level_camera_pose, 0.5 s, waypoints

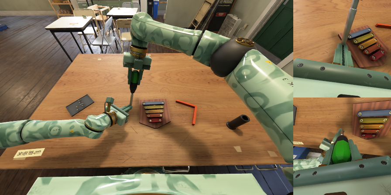R -59 325 338, -20 93 -30, 95 26 15, 34. L -96 468 283, 48 51 71, 83 0 -56, 3. Base. Camera 544, 0 80 60, 100 0 0
R485581334480593470595526515034 L476617321548551571583500444003 B500500500

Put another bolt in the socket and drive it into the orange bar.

R485580334480593470596525515000 L476616321549550572583500444000
